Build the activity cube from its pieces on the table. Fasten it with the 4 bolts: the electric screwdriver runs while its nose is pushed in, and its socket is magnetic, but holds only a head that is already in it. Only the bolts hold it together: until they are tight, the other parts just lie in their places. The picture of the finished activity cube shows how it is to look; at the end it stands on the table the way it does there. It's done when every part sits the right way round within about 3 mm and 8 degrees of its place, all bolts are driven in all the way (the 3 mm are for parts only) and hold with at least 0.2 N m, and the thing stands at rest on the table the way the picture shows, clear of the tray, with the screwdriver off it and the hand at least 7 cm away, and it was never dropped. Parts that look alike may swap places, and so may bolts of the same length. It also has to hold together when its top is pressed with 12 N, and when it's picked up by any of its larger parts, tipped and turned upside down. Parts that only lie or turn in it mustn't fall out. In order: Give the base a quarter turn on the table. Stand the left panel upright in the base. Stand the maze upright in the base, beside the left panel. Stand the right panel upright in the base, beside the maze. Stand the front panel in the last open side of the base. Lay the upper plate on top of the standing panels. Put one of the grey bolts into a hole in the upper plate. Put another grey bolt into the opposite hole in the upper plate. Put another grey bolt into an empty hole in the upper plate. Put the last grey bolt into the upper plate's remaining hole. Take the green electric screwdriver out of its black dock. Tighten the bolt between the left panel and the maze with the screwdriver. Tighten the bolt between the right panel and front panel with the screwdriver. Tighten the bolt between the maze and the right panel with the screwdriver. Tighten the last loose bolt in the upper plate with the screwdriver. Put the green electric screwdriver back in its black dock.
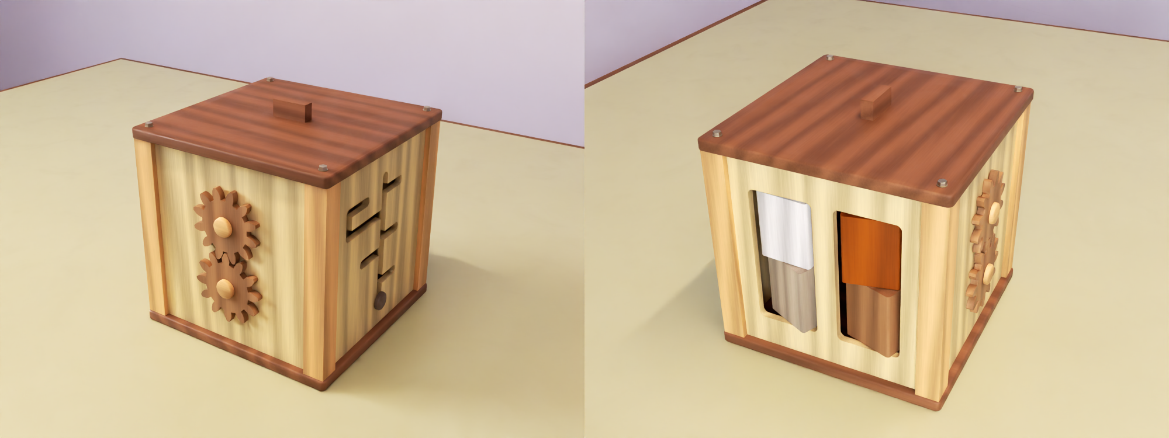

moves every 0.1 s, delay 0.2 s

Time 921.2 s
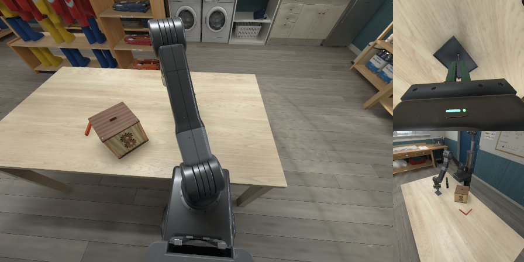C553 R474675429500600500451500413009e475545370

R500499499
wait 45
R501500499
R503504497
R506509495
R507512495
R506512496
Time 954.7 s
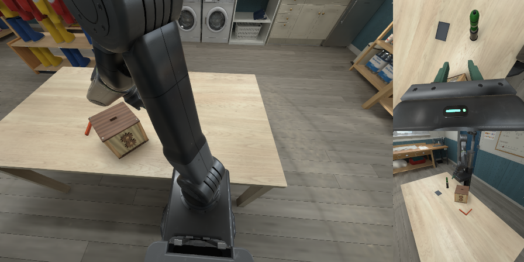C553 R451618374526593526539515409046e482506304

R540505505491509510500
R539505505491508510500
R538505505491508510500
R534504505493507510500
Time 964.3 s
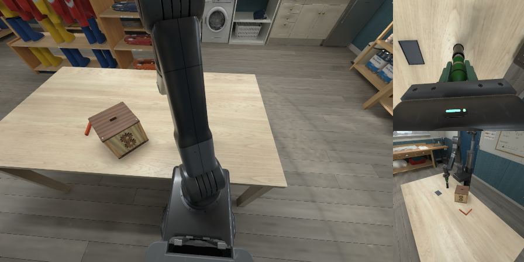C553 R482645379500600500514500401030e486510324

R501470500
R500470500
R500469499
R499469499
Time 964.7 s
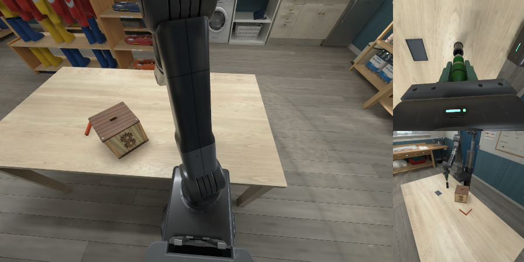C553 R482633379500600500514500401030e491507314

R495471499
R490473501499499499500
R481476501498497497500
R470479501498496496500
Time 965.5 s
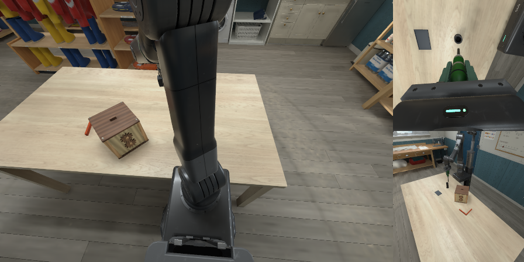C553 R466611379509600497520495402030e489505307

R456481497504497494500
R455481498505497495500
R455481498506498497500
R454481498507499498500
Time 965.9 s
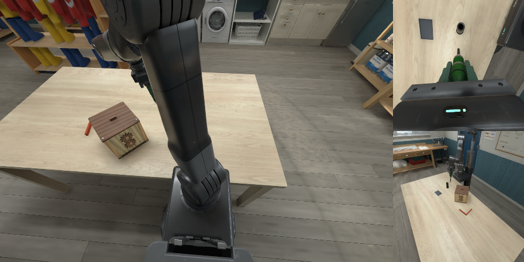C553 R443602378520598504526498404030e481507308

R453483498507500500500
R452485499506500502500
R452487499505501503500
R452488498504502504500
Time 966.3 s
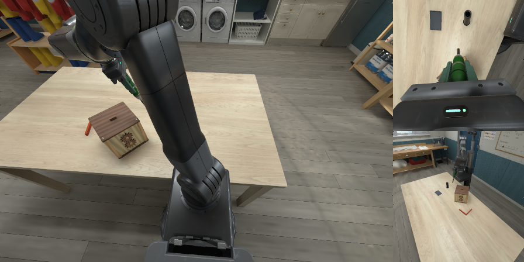C553 R425595377521597513527507404030e472509308

R451491497502503505500
R451494497500503505500
R450497497498503506500
R449499496496503507500
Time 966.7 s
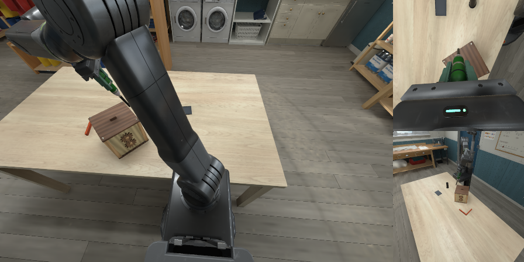C553 R402591377516597516523513403030e461513311

R450502496495503507500
R451505495494503507500
R456507494494502506500
R462508495494501505500
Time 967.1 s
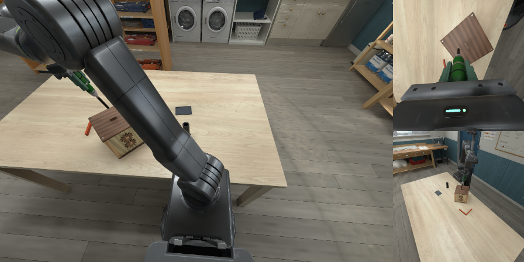C553 R379592375508599510517508402030e447522316

R473508496495501504500
R484508497497501503500
R493507498498501502500
R498505499
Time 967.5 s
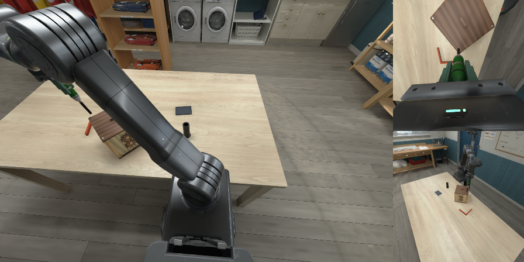C553 R364596373501600501514501401030e439529319

hold
R501500499
hold
hold
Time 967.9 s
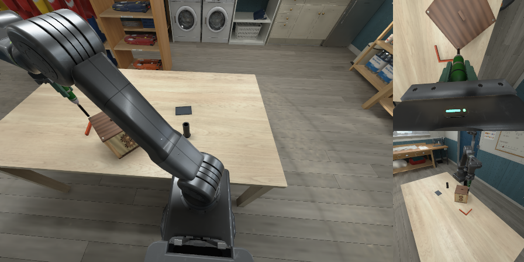C553 R363598373500600500514500401030e438529319

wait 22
R501499500
R501501500
R501503500
R501503499
R502502499
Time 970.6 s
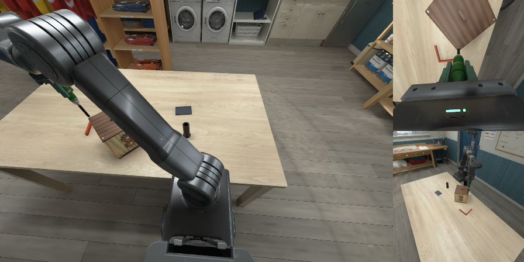C553 R363599373500600500514500401030e438530319

R502502499
R501503499
R501504500
R501504500
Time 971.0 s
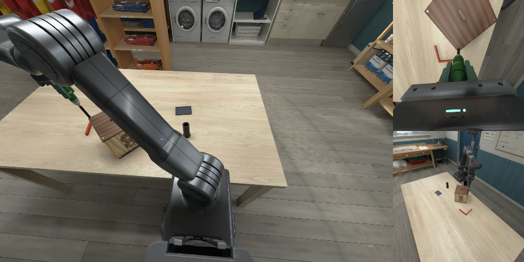C553 R363600373500600500514500401030e437530319

R501504500
hold
R501503499
R501504499
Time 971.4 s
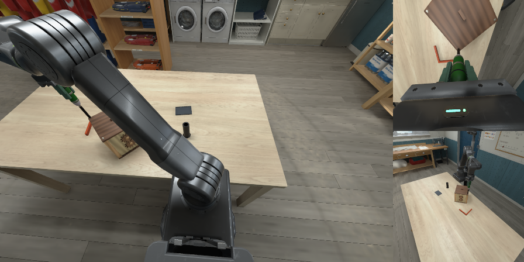C553 R362601373500600500514500401030e437530320

R501504500
R501504500
R501504500
R501505499
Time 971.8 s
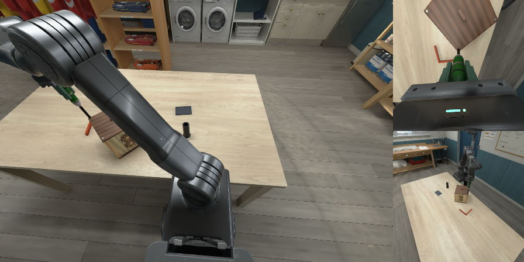C553 R362601373500600500514500401030e437530320

hold
hold
R501504500
R501505500
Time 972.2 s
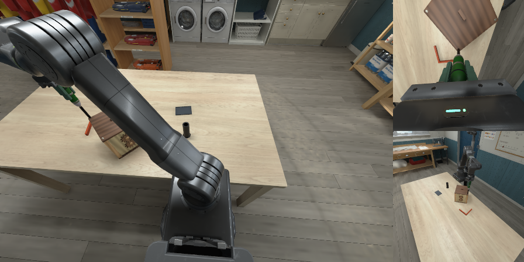C553 R362602373500600500514500401030e437530320

hold
hold
hold
R501505500
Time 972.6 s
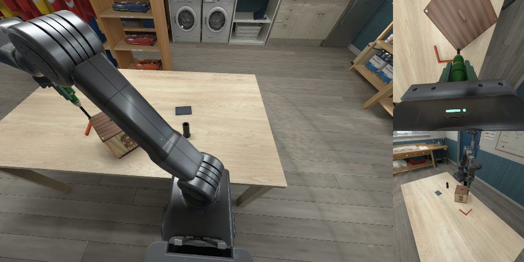C553 R362602373500600500514500401030e437530320

hold
hold
hold
R501505499
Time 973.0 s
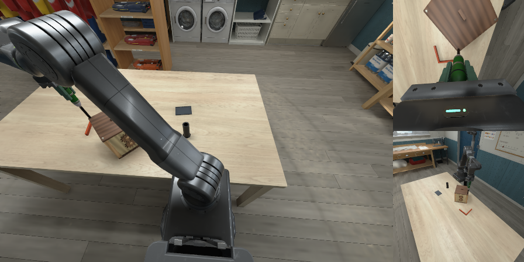C553 R362602373500600500514500401030e437530320

hold
hold
R501505500
hold
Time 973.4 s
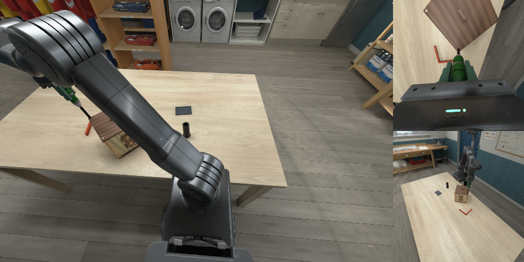C553 R362602373500600500514500401030e437530320

R501505500
hold
R501506500
hold
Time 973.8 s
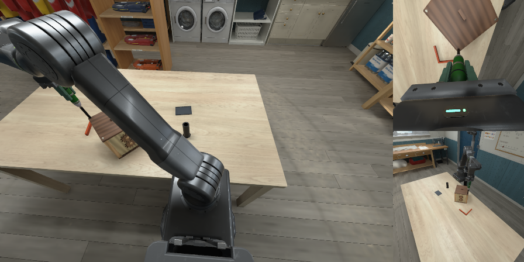C553 R362602373500600500514500401030e437530320

R501505500
hold
hold
R501505499
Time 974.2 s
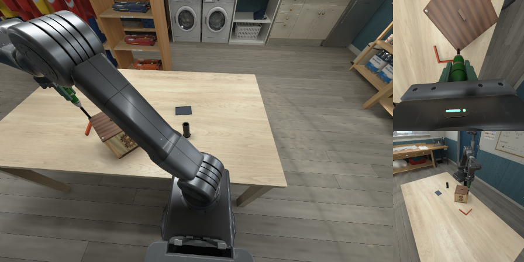C553 R362603373500600500514500401030e437530320

hold
R501505500
R501506500
hold
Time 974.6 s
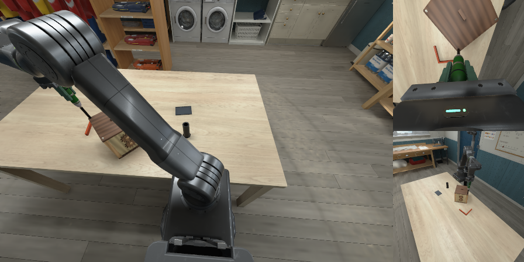C553 R362603373500600500514500401030e437530320

hold
hold
hold
hold
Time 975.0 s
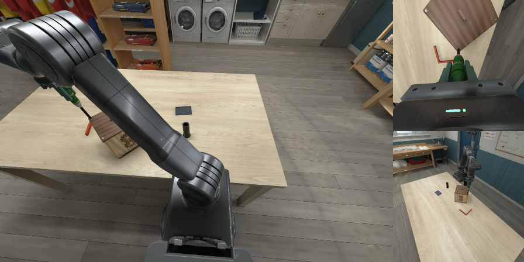C553 R362603373500600500514500401030e437530320

hold
hold
hold
R501505500
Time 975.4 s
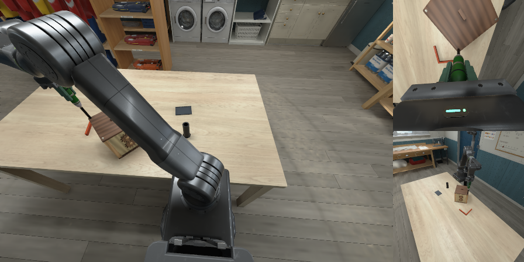C553 R362603373500600500514500401030e437530320

hold
R501505500
hold
hold
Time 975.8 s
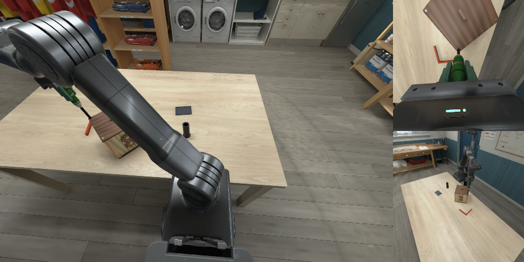C553 R362603373500600500515500401030e437530320

R501505499500500500500
R501506499
hold
hold
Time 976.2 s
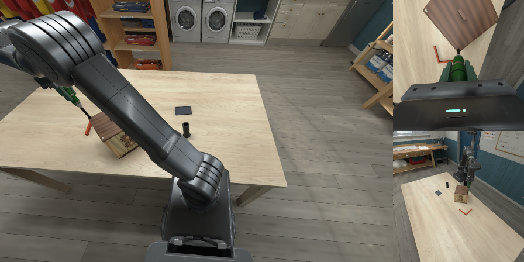C553 R362603373500600500514500401030e437530320

R501505500
hold
hold
hold
hold
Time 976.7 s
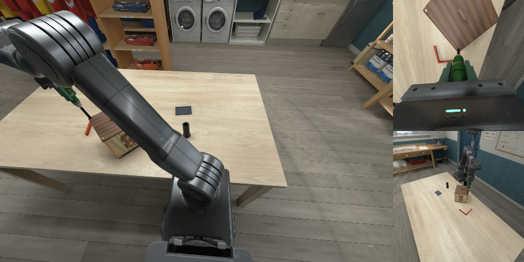C553 R362603373500600500514500401030e437530320

hold
hold
hold
R501503500
R501500500
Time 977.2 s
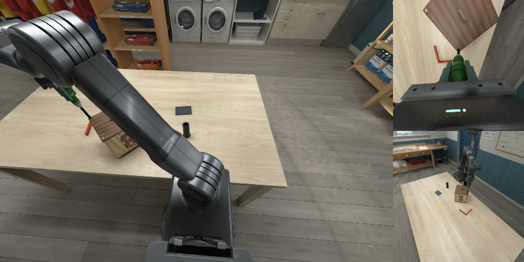C553 R362603373500600500514500401030e437530320

R501496500
R502492500
R506487499
R511480499
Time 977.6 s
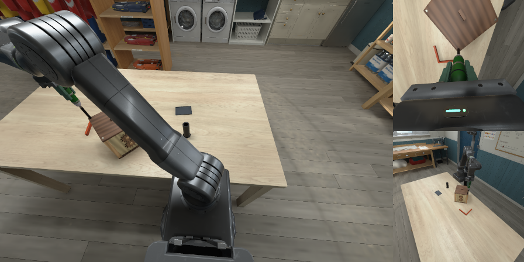C553 R363602373500600500514500401030e437530319

R520484498
R529489498
R538494498
R544497498
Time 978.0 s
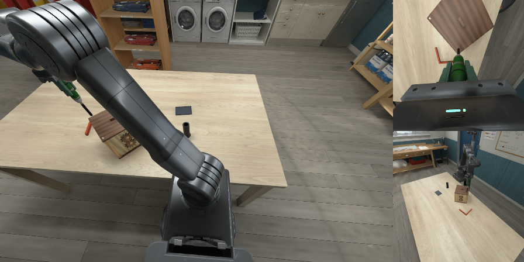C553 R371596372500600500514500401030e445524317

R546498498
R546498498
R546499497
R546499496
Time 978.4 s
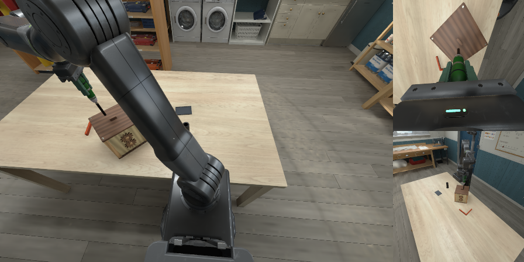C553 R390595372500600500514500401030e459515313

R546498497
R545499497
R540500497
R534501498
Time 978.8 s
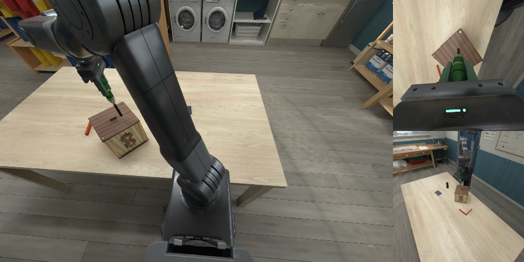C553 R412596370500600500514500401030e473509308

R525503498
R516504499
R508505499
R503504499
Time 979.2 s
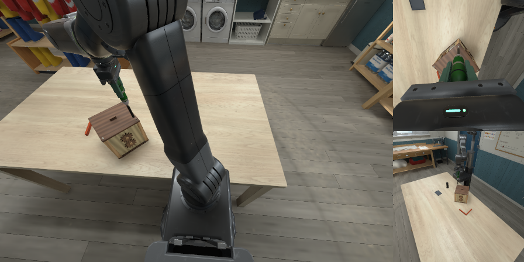C553 R421597370500600500514500401030e479507305

R501502500
R501500500
hold
hold
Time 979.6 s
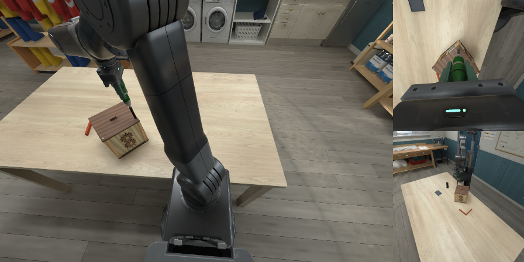C553 R422599370500600500514500401030e479507306

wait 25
R501500499
R502502499
R502502499
R501502499
R501502499
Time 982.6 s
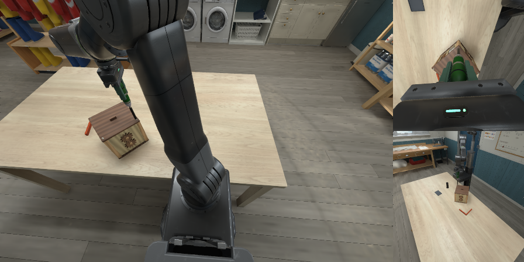C553 R422600370500600500514500401030e479507306

R501503499
hold
R501503500
R501504500
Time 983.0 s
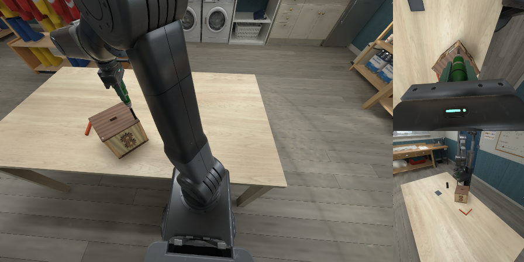C553 R422600370500600500514500401030e479507306

hold
hold
R501503499
hold
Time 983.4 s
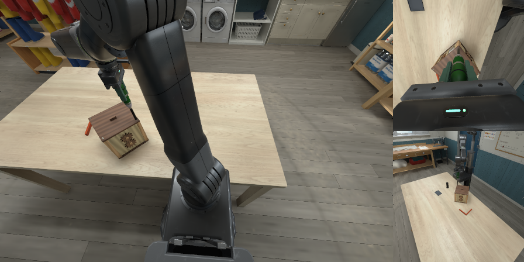C553 R422601370500600500514500401030e478507306

R501504499
hold
hold
R501503500
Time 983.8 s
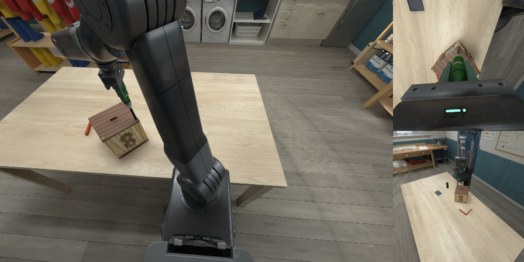C553 R422601370500600500514500401030e478507306

R501504500
hold
hold
R501504500
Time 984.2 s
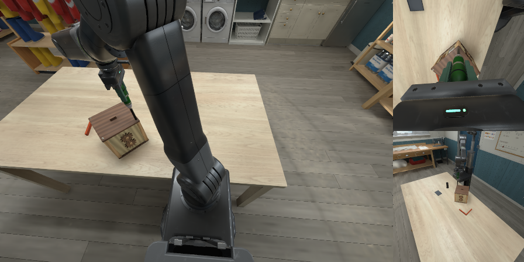C553 R422602370500600500514500401030e478507306

hold
hold
R501504500
hold
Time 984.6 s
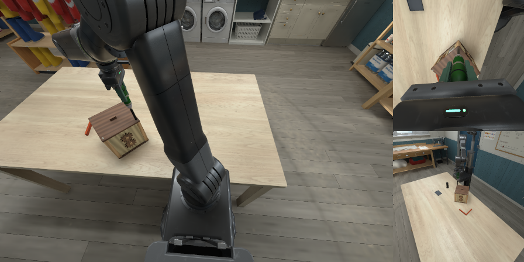C553 R422602370500600500514500401030e478507306

R501504500
hold
R501504500
hold
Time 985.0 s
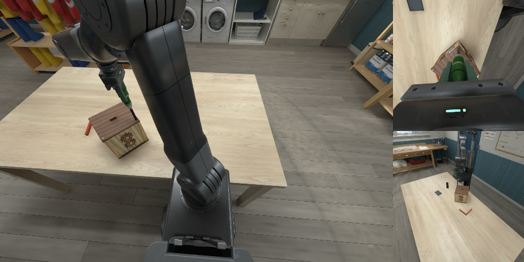C553 R422602370500600500514500401030e478507307

R501505500
hold
hold
hold
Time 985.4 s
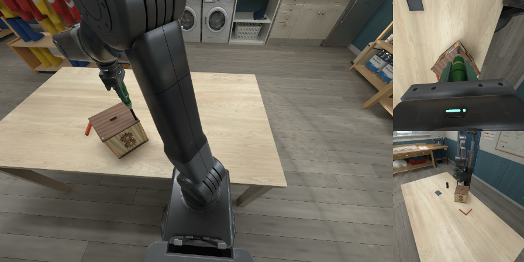C553 R422602370500600500514500401030e478507307

hold
hold
hold
R501504500
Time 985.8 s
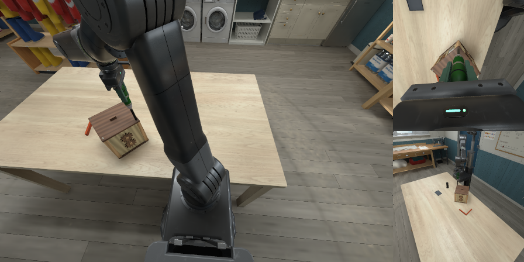C553 R422602370500600500514500401030e478507307

hold
R501505500
hold
hold
